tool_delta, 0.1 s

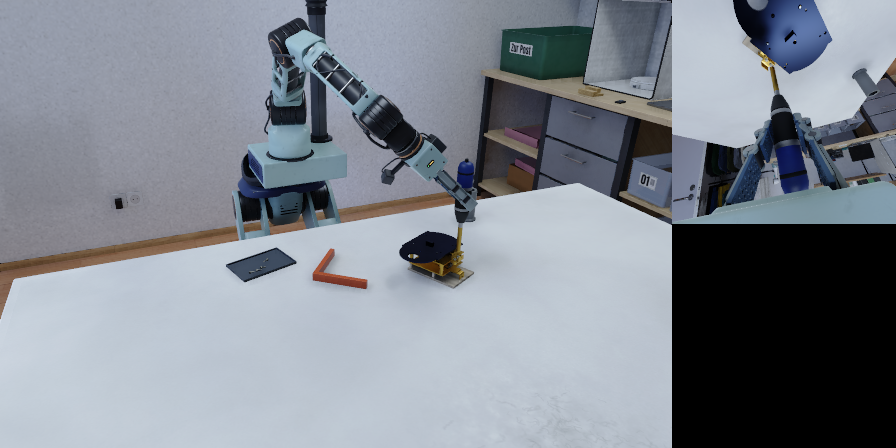R 278 460 1097, 68 70 20, -28 0 96, 34. Base. Camera 663, 0 43 90, 100 1 0

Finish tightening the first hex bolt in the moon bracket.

R501500501500500500486 B500500500
